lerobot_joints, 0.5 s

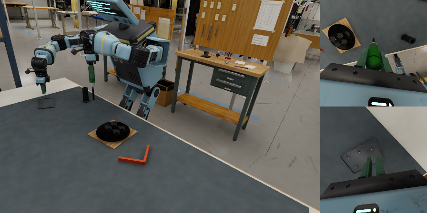R joints 104 44 -95 84 80 -84 81, 550 -311 838, -4 -13 -99, -63 -77 13, 12. L joints 122 27 -82 107 100 -99 50, 441 82 1050, 0 0 -100, -51 -86 0, 33. Torso joints 428. Base. Camera 1126 1044 1466, -74 -49 -47, -59 80 10
{"right_j1.pos": 104.4, "right_j2.pos": 43.7, "right_j3.pos": -95.3, "right_j4.pos": 84.3, "right_j5.pos": 79.8, "right_j6.pos": -84.0, "right_j7.pos": 81.4, "right_grip.pos": 11, "left_j1.pos": 121.6, "left_j2.pos": 26.9, "left_j3.pos": -82.0, "left_j4.pos": 106.7, "left_j5.pos": 99.6, "left_j6.pos": -98.9, "left_j7.pos": 50.4, "left_grip.pos": 30, "t1.pos": 428.5, "forward.pos": 0.0, "left.pos": 0.0, "turn_left.pos": 0.0}

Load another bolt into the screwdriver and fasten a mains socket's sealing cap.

{"right_j1.pos": 103.0, "right_j2.pos": 41.8, "right_j3.pos": -95.7, "right_j4.pos": 80.9, "right_j5.pos": 76.2, "right_j6.pos": -86.2, "right_j7.pos": 121.4, "right_grip.pos": 11, "left_j1.pos": 121.9, "left_j2.pos": 26.8, "left_j3.pos": -81.8, "left_j4.pos": 106.8, "left_j5.pos": 99.8, "left_j6.pos": -99.1, "left_j7.pos": 50.5, "left_grip.pos": 0, "t1.pos": 427.7, "forward.pos": 0.0, "left.pos": 0.2, "turn_left.pos": 0.0}
